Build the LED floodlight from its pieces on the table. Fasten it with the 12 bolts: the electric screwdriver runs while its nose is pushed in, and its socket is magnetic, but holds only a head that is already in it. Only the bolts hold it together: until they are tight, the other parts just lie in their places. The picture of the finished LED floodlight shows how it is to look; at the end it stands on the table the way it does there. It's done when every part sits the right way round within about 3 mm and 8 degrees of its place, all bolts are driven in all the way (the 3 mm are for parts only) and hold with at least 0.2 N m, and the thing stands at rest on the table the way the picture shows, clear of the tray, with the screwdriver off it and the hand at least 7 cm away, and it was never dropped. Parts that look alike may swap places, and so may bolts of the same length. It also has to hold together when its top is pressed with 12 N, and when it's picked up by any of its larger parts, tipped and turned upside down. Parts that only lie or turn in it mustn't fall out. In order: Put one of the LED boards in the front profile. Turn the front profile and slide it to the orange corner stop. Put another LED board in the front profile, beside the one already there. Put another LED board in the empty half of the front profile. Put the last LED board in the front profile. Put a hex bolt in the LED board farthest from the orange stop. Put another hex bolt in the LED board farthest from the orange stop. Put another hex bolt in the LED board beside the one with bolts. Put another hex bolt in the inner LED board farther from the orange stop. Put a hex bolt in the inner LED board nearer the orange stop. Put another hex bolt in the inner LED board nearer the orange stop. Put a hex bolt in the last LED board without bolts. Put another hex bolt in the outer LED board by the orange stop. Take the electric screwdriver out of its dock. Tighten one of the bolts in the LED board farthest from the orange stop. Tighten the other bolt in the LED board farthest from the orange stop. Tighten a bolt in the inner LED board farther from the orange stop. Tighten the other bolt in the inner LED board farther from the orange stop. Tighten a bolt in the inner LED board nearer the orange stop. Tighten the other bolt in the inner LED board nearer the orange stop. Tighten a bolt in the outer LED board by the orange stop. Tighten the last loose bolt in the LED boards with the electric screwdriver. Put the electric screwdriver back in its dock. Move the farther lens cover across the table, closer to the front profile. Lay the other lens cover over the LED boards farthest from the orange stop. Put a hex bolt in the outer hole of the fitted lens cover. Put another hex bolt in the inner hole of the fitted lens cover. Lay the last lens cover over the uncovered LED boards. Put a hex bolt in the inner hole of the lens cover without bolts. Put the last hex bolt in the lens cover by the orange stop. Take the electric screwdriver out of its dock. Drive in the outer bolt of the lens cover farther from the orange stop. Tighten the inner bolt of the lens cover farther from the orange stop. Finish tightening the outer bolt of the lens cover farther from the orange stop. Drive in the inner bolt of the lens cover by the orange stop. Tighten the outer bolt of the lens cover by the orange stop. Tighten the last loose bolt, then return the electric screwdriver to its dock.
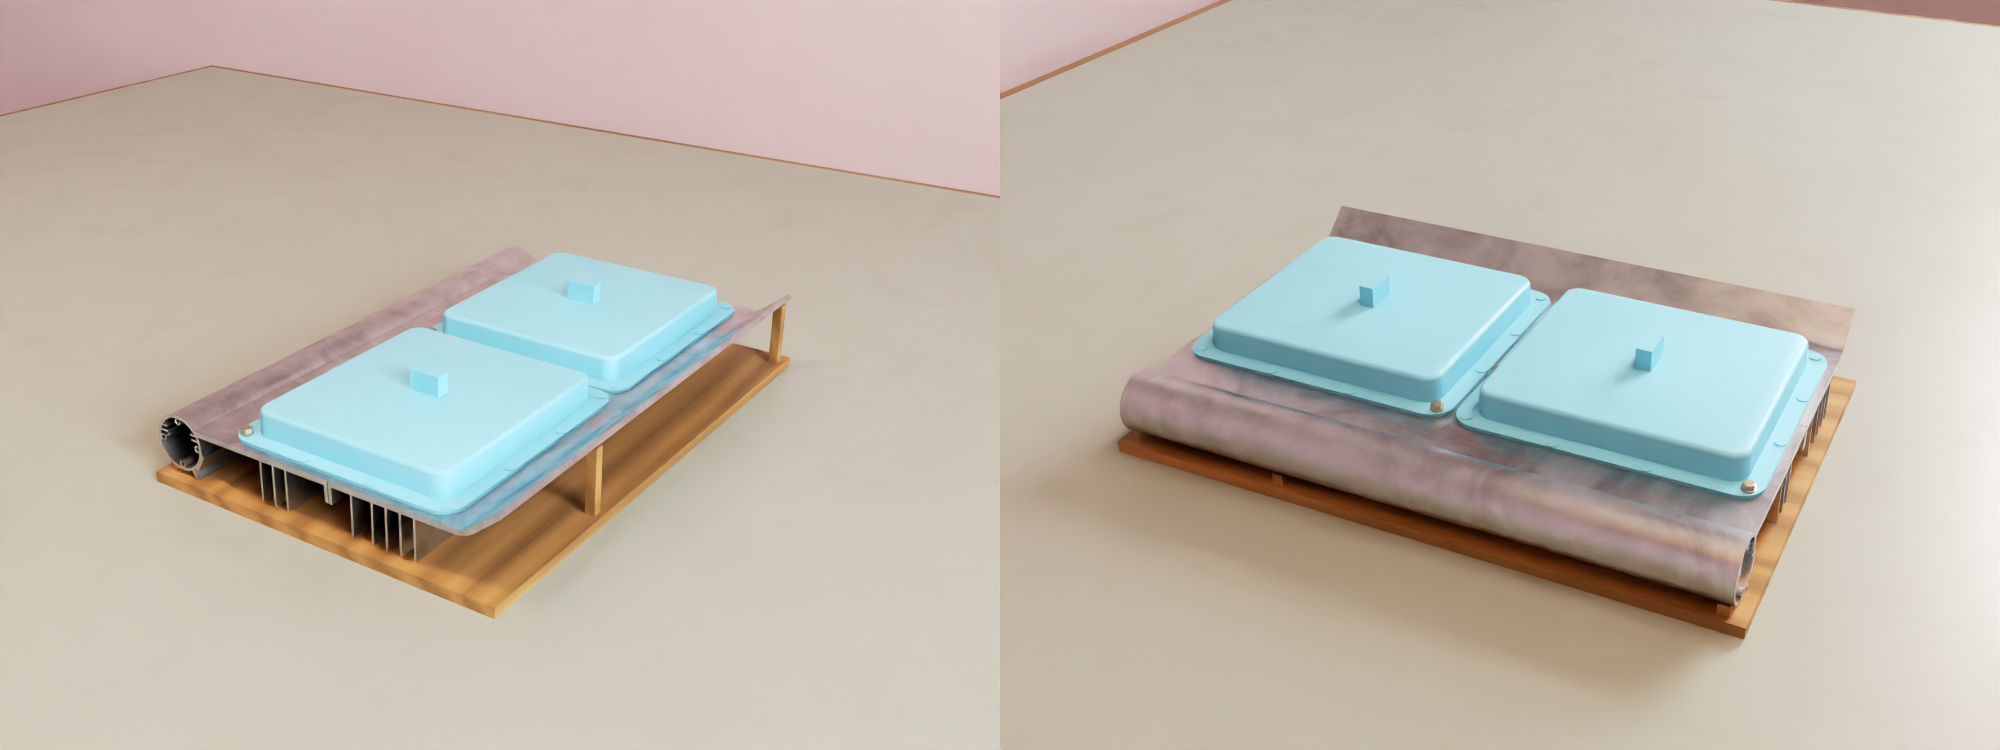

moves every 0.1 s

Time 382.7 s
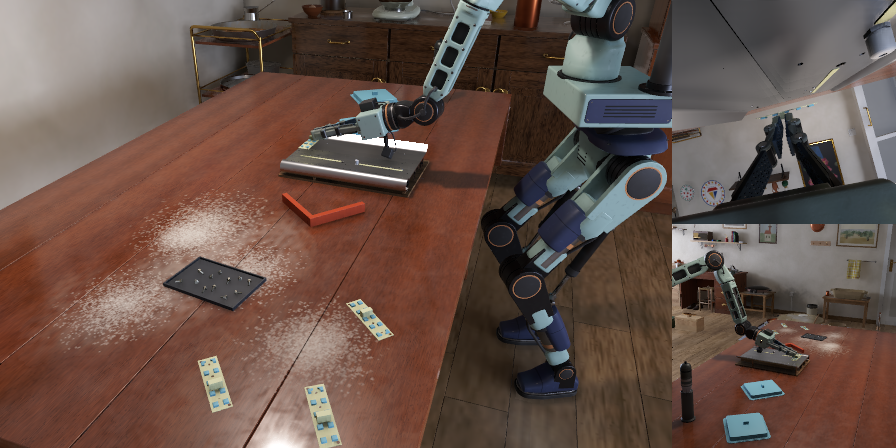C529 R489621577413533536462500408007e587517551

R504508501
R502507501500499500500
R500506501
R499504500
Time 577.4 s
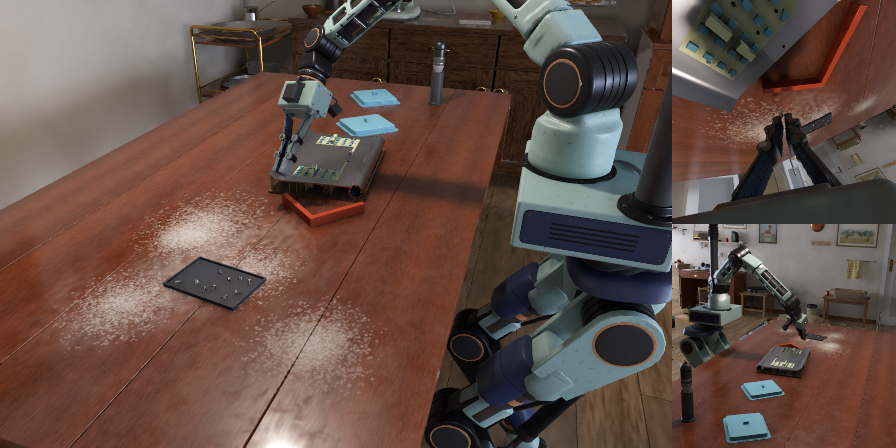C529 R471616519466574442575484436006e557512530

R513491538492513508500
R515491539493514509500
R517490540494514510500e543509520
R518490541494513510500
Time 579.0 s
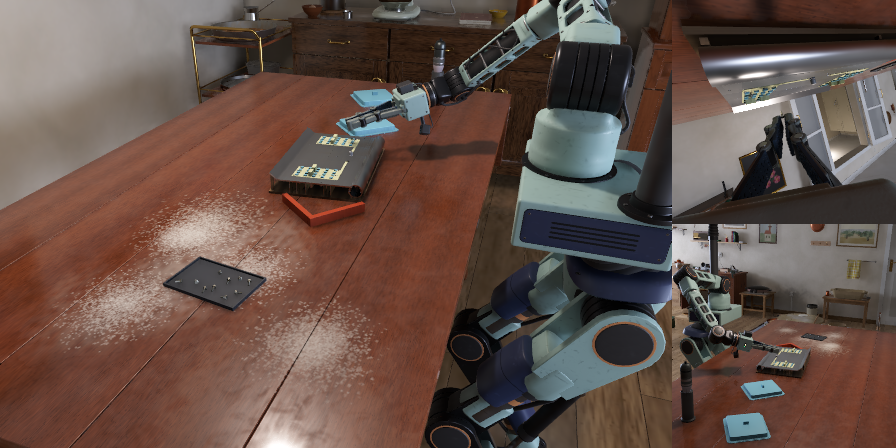C529 R511616582406529483518499402006e622538544

R502513503
hold
hold
R500500499
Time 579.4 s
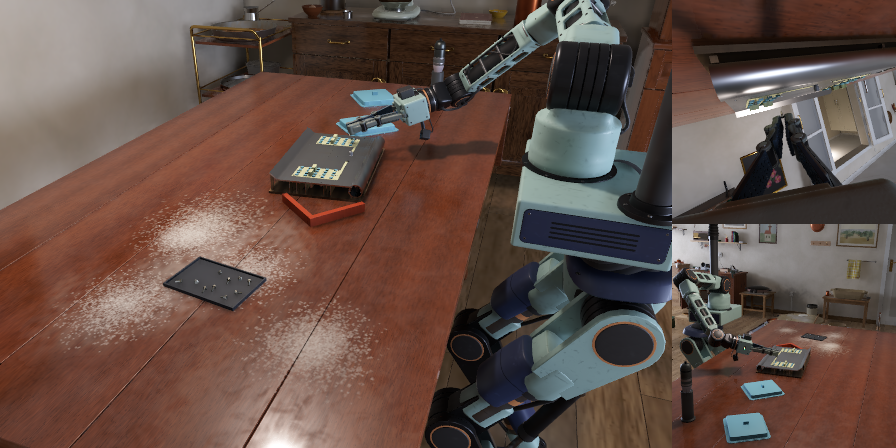C529 R511619582406528483517499402006e622541545

hold
hold
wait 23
R498501504
R495504510
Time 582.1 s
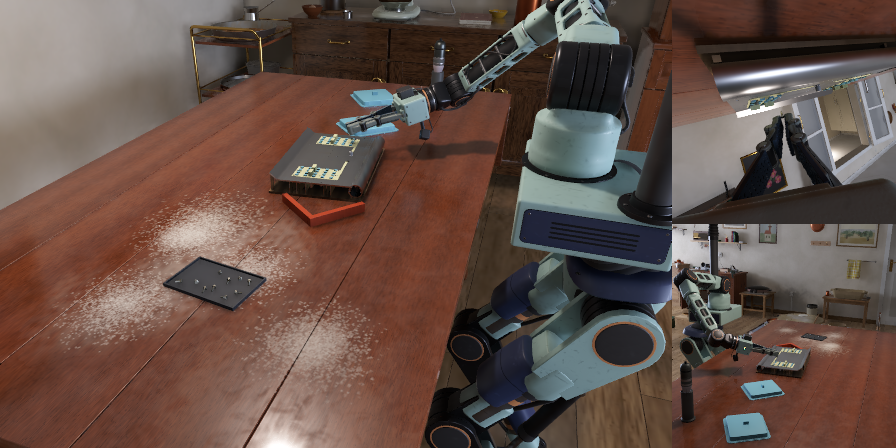C529 R511619584406528483517499402006e621541545

R493507515
R492508518
R493507517500501501500
R494506513
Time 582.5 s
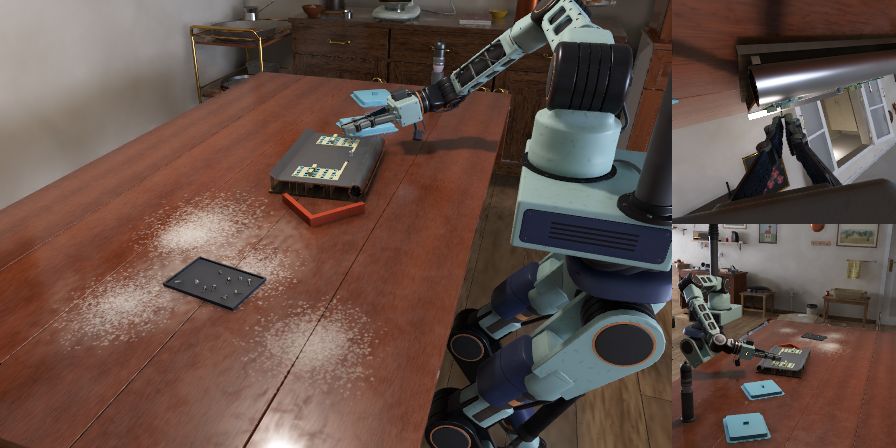C529 R508622591405528483518499402006e615547548

R496505507
R498505503
R500504501
R500503500
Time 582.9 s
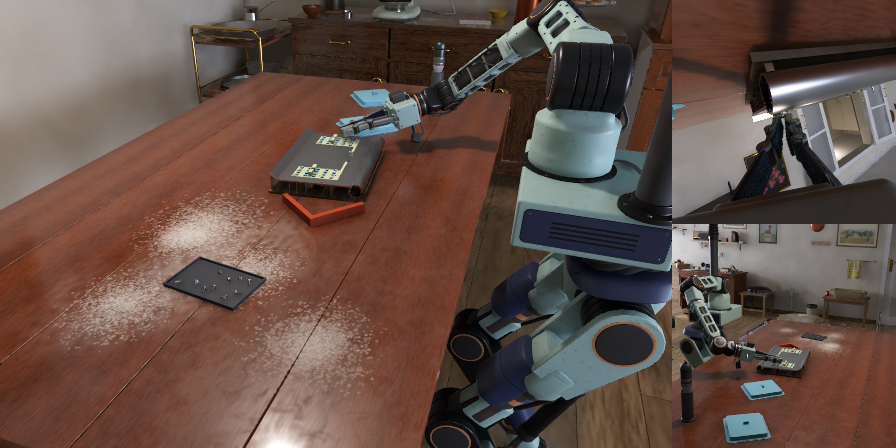C529 R507624592405528483517499401006e614550548

R500502500
hold
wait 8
R501501500500499501500
R501501500500498501500
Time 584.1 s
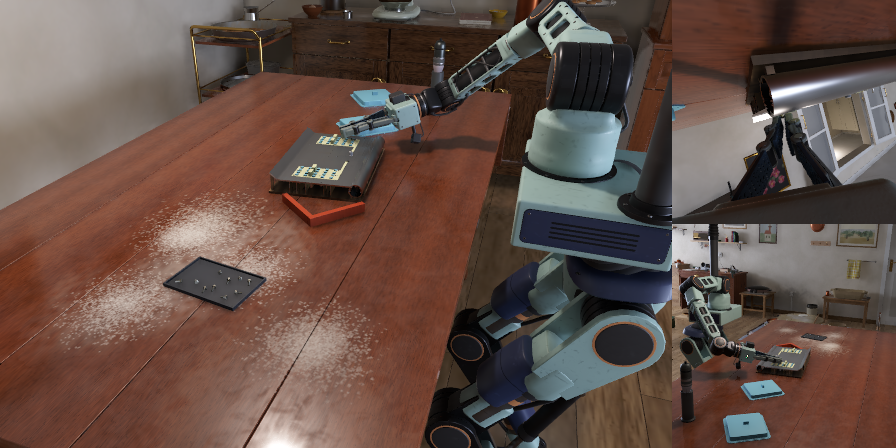C529 R507624592405527483518499402006e614550548

hold
hold
hold
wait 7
R501500501
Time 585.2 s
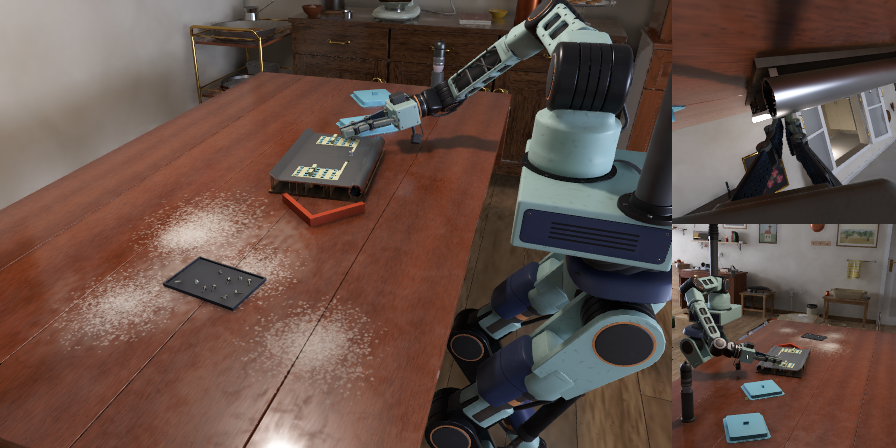C529 R507625592405527482519499402006e613551549

hold
R500500500
hold
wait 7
R500500500500500499500
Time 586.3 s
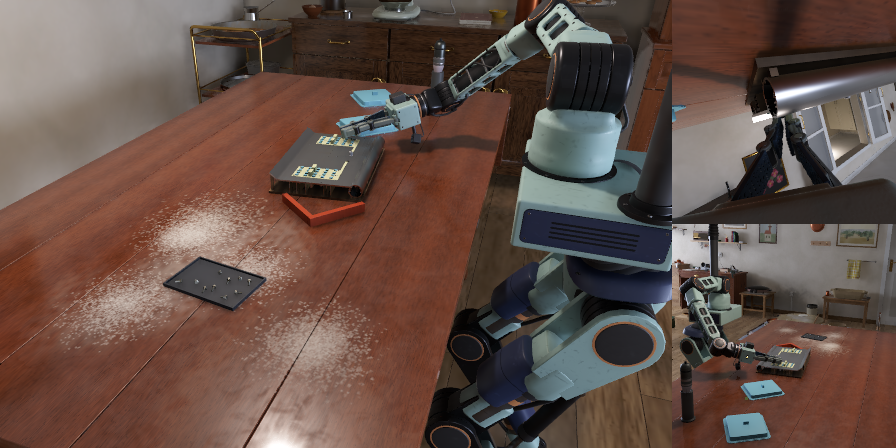C529 R507624592405527482519499402006e613551549

R499500500500501498500
hold
hold
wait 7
R500501500
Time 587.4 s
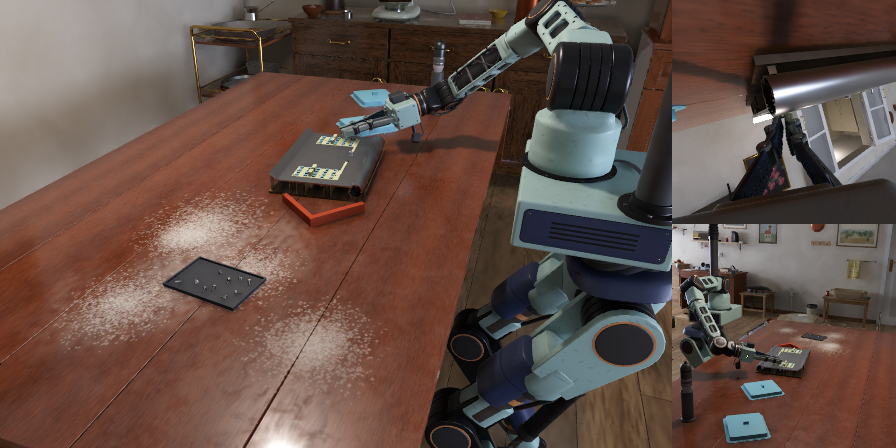C529 R507624592406528483518499402006e613550549

R500503500e502505500
R500505500
R500504500
R500502500
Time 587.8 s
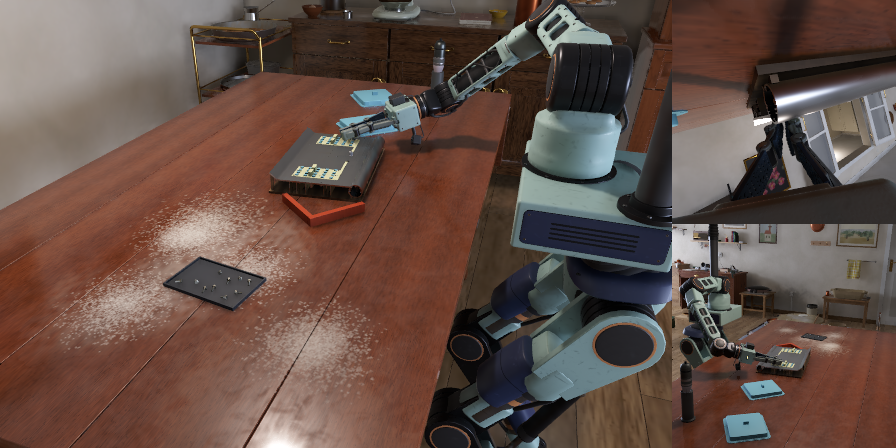C529 R507626592406528483518499402006e613552549

hold
hold
hold
hold
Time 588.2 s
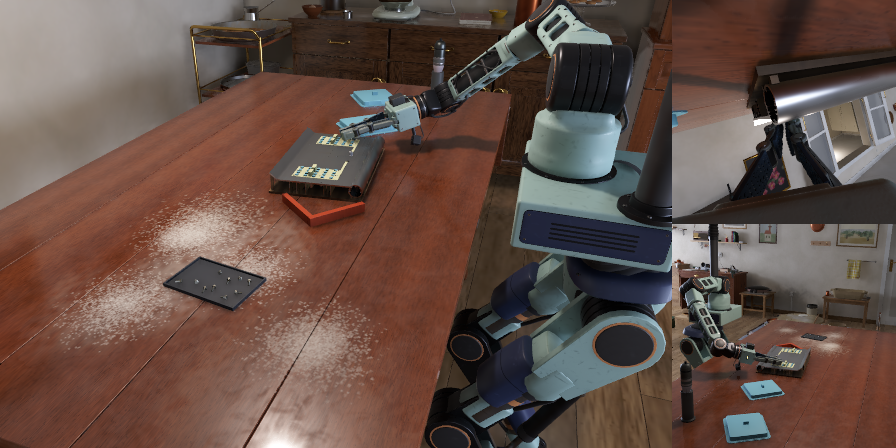C529 R507626592406528483518499402006e613552549

hold
hold
hold
hold
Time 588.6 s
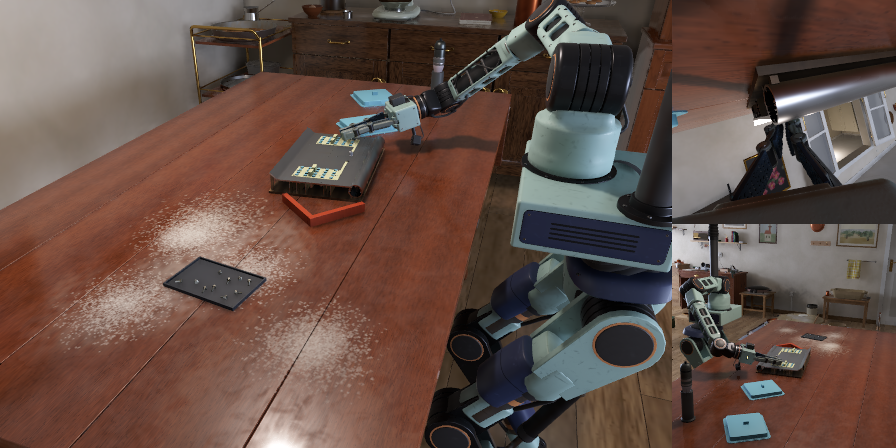C529 R507626592406528483518499402006e613552549

hold
hold
hold
hold
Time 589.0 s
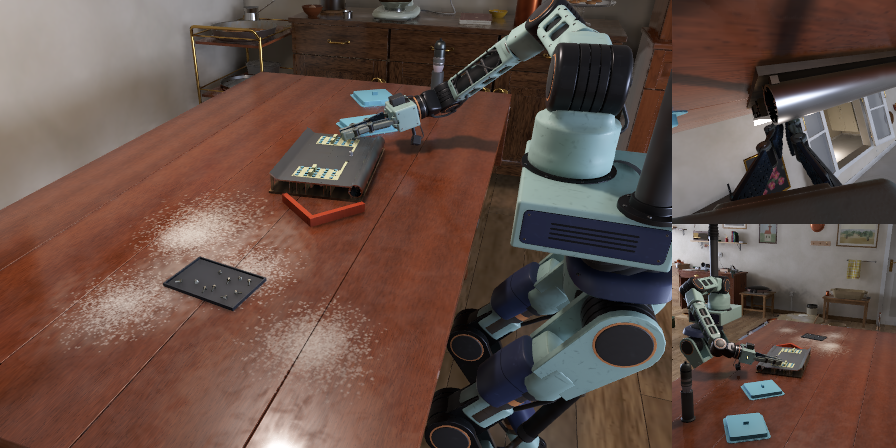C529 R507626592406528483518499402006e613552549

hold
hold
hold
hold
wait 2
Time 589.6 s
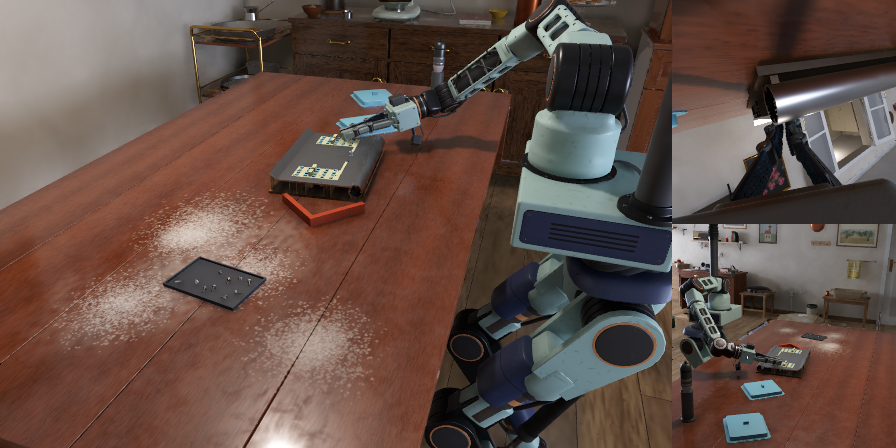C529 R507626592406528483518499402006e613552549

hold
hold
hold
hold
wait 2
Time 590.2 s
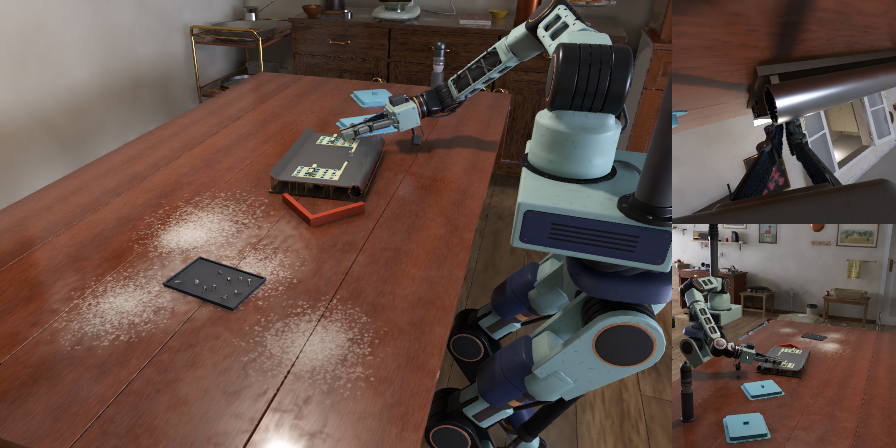C529 R507626592406528483518499402006e613552549

hold
hold
hold
hold
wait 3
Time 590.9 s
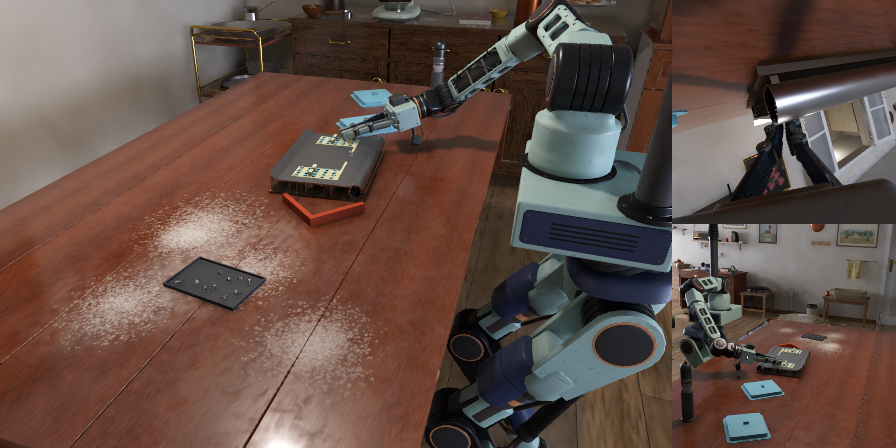C529 R507626592406528483518499402006e613552549

hold
hold
hold
hold
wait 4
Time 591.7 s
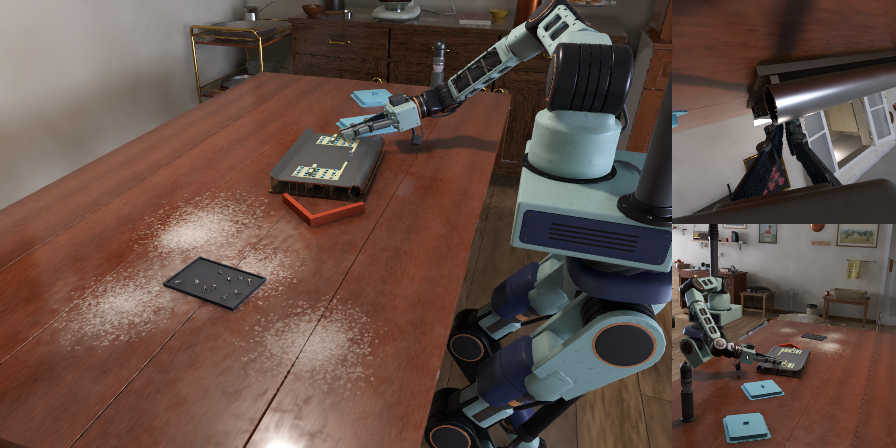C529 R507626592406528483518499402006e613552549

hold
hold
hold
hold
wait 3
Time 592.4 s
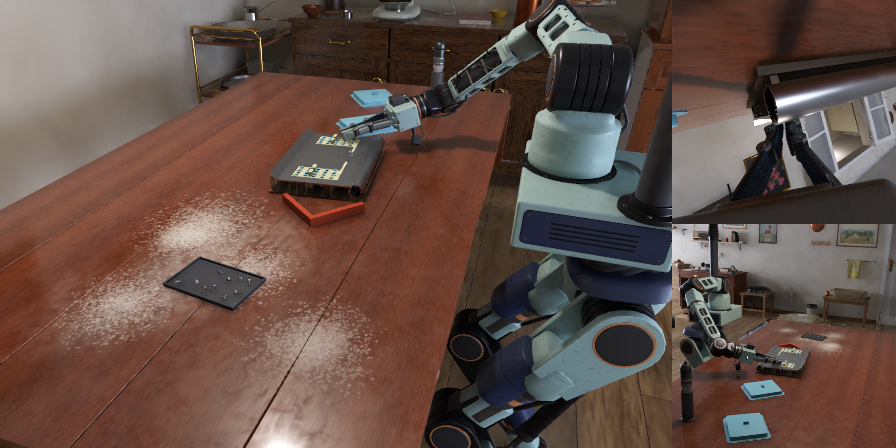C529 R507626592406528483518499402006e613552549

hold
hold
hold
hold
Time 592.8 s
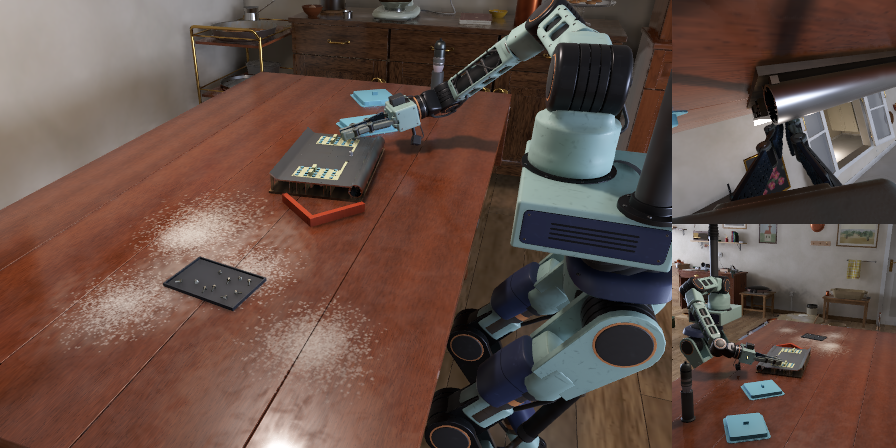C529 R507626592406528483518499402006e613552549

hold
hold
hold
hold
hold
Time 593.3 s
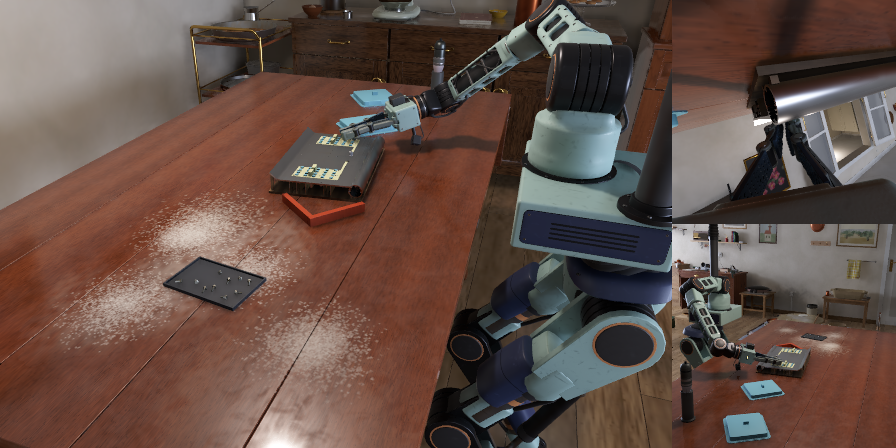C529 R507626592406528483518499402006e613552549

hold
R500500500501500500514
R500500500501500500504
hold
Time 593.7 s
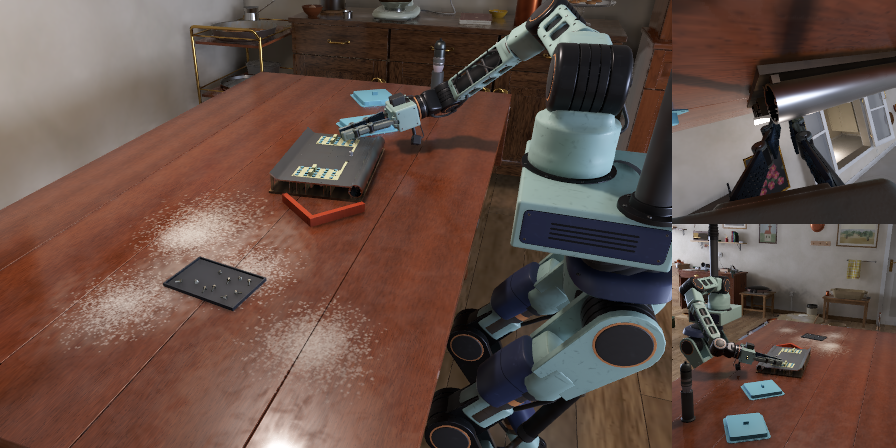C529 R507626593406528483518500402021e614552549

R501494499
R502484499500499499500
R491476489503494498500
R477475477506489497500
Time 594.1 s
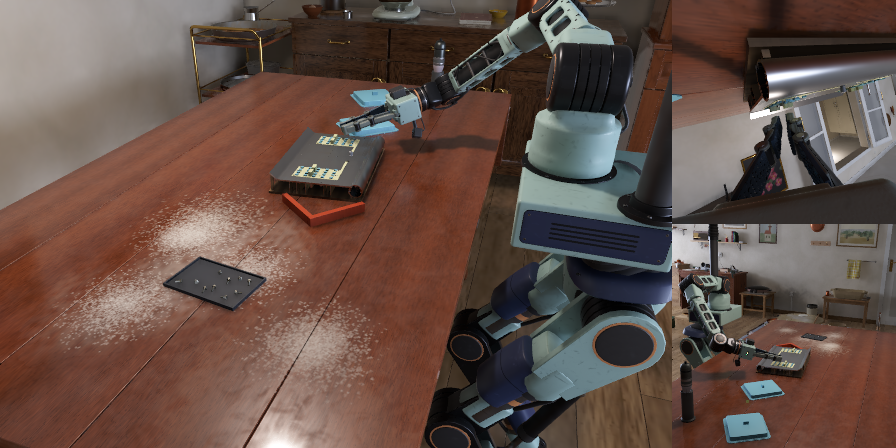C529 R506620590407530480521501402010e613546548

R468480469508486496500
R467487466509484495500
R465492463510482495500
R466496462510482495500
